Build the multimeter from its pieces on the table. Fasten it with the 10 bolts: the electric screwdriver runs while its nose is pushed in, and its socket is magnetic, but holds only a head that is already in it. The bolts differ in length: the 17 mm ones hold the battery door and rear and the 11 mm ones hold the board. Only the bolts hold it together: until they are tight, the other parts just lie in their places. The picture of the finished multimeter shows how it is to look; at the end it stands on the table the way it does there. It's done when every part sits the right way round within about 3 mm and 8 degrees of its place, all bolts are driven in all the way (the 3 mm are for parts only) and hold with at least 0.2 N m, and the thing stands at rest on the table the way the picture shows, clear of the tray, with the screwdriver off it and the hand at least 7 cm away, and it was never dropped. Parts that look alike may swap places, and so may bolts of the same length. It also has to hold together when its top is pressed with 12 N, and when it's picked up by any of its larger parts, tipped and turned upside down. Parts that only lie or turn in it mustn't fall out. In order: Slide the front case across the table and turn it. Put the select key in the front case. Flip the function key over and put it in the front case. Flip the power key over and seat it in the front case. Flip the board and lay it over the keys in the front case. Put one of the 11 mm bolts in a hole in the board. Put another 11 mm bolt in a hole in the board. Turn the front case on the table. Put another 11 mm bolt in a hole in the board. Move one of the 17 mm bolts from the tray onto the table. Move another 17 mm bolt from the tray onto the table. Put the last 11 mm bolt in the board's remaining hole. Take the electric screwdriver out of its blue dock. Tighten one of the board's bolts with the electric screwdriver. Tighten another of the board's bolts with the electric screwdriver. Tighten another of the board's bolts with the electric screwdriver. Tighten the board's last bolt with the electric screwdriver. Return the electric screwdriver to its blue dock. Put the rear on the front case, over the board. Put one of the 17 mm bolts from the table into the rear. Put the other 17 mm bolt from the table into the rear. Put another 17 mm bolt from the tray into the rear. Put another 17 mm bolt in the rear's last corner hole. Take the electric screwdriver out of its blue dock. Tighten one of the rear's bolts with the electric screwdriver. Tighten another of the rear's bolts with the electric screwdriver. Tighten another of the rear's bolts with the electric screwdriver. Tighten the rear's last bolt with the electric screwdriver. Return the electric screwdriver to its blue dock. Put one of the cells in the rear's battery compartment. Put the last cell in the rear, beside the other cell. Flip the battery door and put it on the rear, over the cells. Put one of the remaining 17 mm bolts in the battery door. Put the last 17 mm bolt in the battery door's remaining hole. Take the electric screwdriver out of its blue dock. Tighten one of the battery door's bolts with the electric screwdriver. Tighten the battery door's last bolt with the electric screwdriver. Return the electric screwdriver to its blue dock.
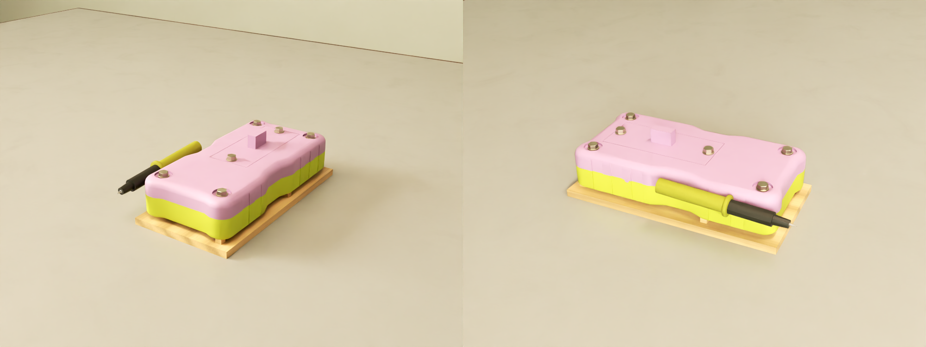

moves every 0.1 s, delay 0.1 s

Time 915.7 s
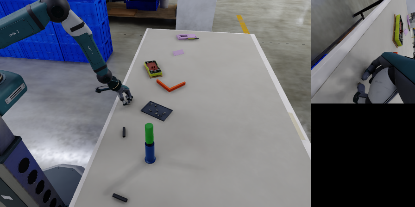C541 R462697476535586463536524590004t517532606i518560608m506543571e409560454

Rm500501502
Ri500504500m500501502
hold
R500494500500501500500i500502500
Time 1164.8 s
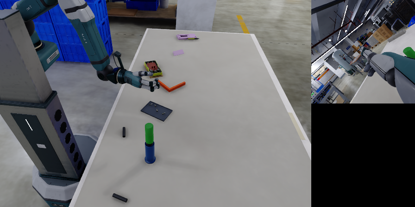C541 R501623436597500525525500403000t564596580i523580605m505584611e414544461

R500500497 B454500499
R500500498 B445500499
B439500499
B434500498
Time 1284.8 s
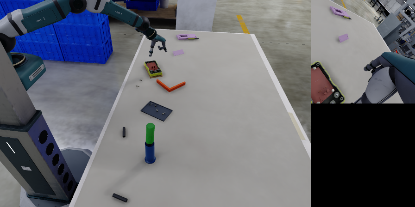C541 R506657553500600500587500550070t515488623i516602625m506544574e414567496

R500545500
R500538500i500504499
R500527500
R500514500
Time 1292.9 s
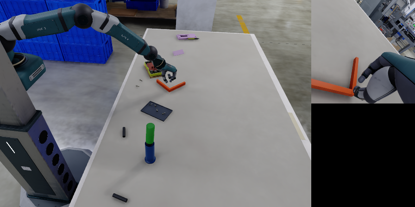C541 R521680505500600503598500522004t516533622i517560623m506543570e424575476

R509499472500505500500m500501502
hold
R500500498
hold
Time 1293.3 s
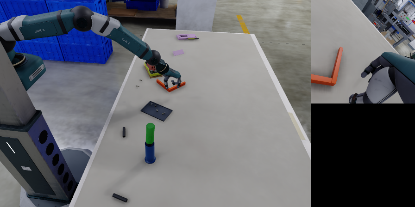C541 R524679493500600504599500514030t515516624i515578626m506543574e426575470

hold
B501500500
B504500500
B510500500
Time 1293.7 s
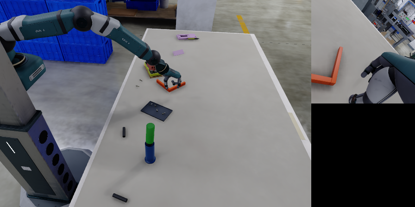C541 R524679493500600503599500514031t515515624i515578626m506544574e426575470

B516500500
B523500500
B528500500
B534500500
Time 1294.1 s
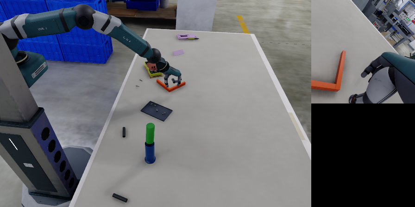C541 R525679499500600504599500514031t515515624i515578626m506544574e427575476

B539500500
B545500500
B550500500
B555500500
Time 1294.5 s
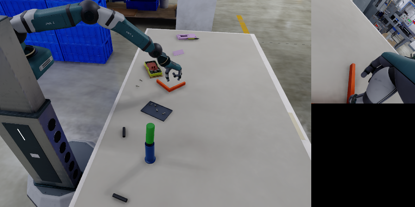C541 R527679514500600504599500514031t515515624i515578626m506544574e429575492

B558500500
B562500500
B566500500
B569500500
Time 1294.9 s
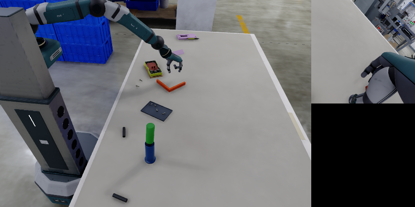C541 R531679538500600504599500514031t515515624i515578626m506544574e432575515

B572500501
B574500501
B576500500
B577500500
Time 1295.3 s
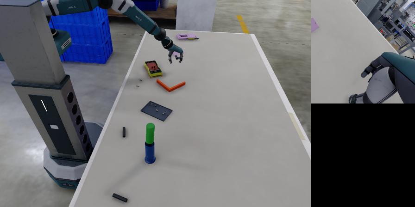C541 R535679568500600503599500514031t515515624i515578626m506544574e437575545

B577500500
B577500500
B577500500
B576500500
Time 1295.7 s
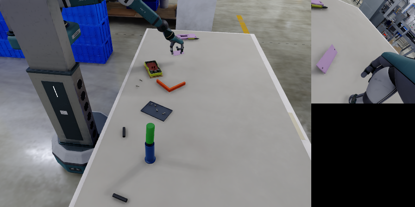C541 R539679595500600503599500514031t515515624i515578626m506544574e442575576

B575500500
B573500500
B572500500
B569500500
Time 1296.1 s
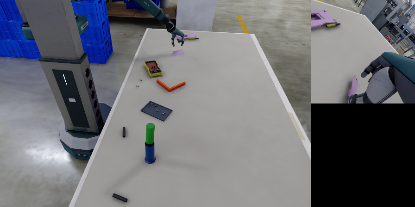C541 R545679630500600503599500514031t515515624i515578626m506544574e446575607

B565500501
B562500501
B558500500
B554500500
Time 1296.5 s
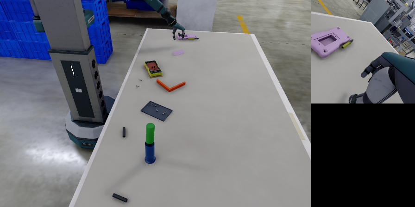C541 R549679658500600503599500515031t515515624i515578626m506544574e450575634

B548500500
B543500500
B538500500
B533500500
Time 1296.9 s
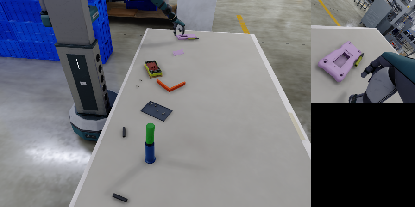C541 R552679678500600503599500515031t515515624i515578626m506544574e453575655

B528500500
B521500500
B515500500
B509500500
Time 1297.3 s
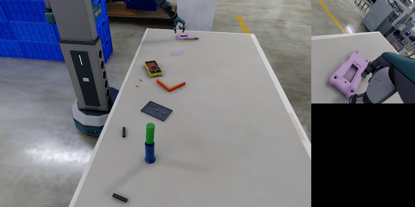C541 R553679690500600503599500515031t515515624i515578626m506544574e455575667

hold
hold
hold
hold
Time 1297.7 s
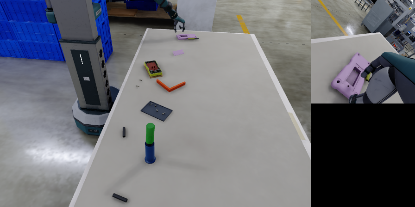C541 R554679692500600503599500515031t515515624i515578626m506544574e455575669

hold
hold
hold
hold
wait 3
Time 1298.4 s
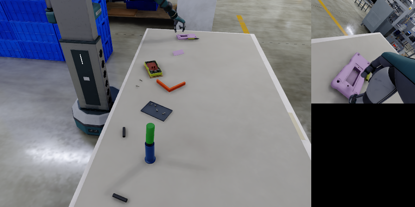C541 R554679692500600503599500515031t515515624i515578626m506544574e455575669

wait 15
R500506501
R500515503
R500523505501500500500
R501526505
R501524504
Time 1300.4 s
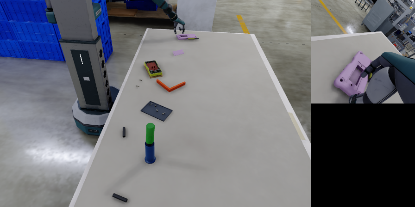C541 R554685693500600504599500514031t515515624i515578626m506544574e456580670

R500519502
R500511500
hold
hold
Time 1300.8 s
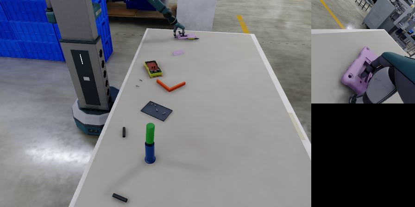C541 R554692694500600504599500514031t515515624i515578626m506544574e456588670

Rt500502500i500498500
Rt500513500i500487500
hold
Rt500512500i501486500
hold
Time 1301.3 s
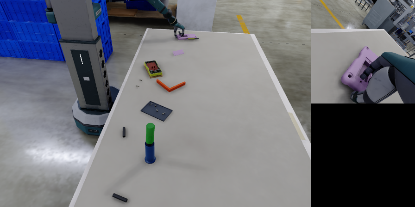C541 R554693694500600504599500514016t515525625i515569626m506544574e456588670

Rt500500499i500496499
Rt501505498i501492497m500500499
Rt501511497i502487496m500500497
R500500501t501514497i502487496
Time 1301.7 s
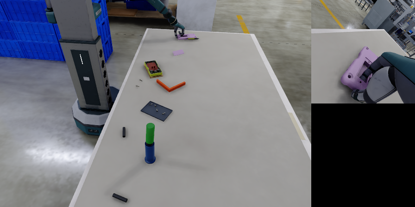C541 R554693694500600504599500514013t515526624i515564626m506544574e456588670

Rt501515496i502487496m500500497
Rm500500497
Rm500500497
Rt501513497m500500497
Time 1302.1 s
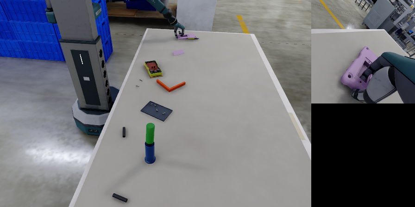C541 R554693694500600504599500514012t515527624i516564626m506544570e456588670

Rm500500497
Rm500500497
Rm500500497
Rt501514496m500500497
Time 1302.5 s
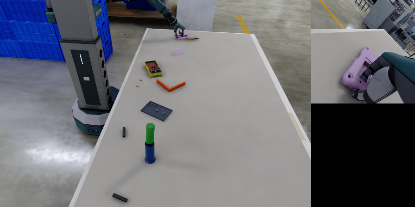C541 R554693694500600504599500514012t515527624i516564626m506544566e456588670

R500500501502502500500m500501498
R500500502504506501500
R500500504506508501500t501513497m500501499
R500500505507509500500
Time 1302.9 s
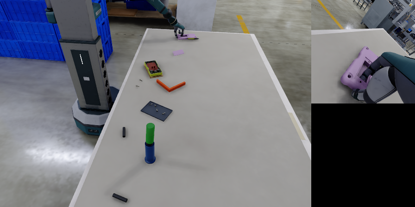C541 R554693695500600507599500511012t515527624i516564626m506545563e456588670

R500500505508510500500
R501500505508510500500
R501500505508509500500t501514496
R500501505508509500500
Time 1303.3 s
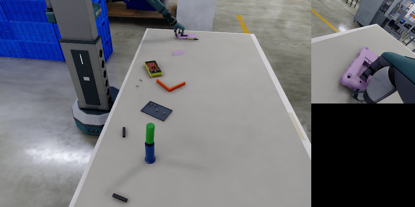C541 R554693697501598518600500497013t515527624i516564626m506545563e456588671

R500501505508509499500
R500501505508509499500t502513497
R501500505508509499500i501486496
R501501505509509498500
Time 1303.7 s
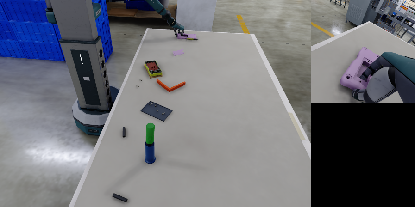C541 R555693700505596529599500484012t515527624i516564626m506545563e456588671

R500501504509509498500
R500501504509508498500
R501500504509508497500
R501501504509508497500
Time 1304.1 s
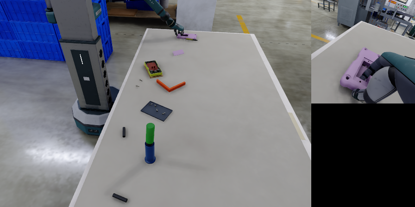C541 R555693702512591540596500472012t515527624i515564626m506545562e456588672

R501501504509507497500
R500502504509507497500
R500501503509507496500
R500501503509507496500
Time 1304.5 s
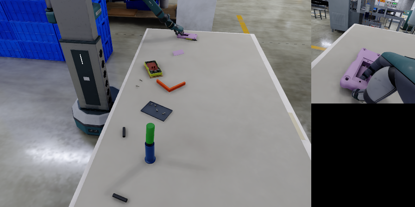C541 R556693704521585549592500462012t515527624i515564626m506545562e456589672

R501502503510507496500
R501502503510506495500
R500502502509506495500
R501502503509505496500
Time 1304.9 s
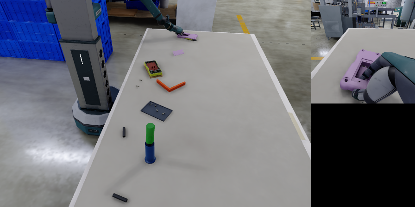C541 R557693705531576558588500453012t515527624i515564626m506545562e456591672

R501502502507504497500
R500501502
hold
hold
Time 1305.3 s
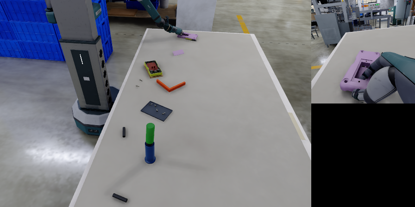C541 R557693706537569562586500449012t515527624i515564626m506545562e456593672

hold
Rt503512497i502489497
R500501500t501505499i501495499
Rt500499500i500501500
Rt500497500i500503500
Rt500495500i500504500
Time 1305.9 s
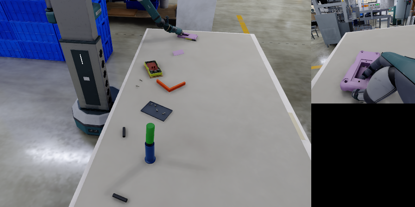C541 R557693706537569563586500449013t515527624i515565626m506545562e456593673

Rt500492500i499510500m500499504
Rt500495500i499510499m500498507
Rt500498500i499509499m500498507
Rm500500506
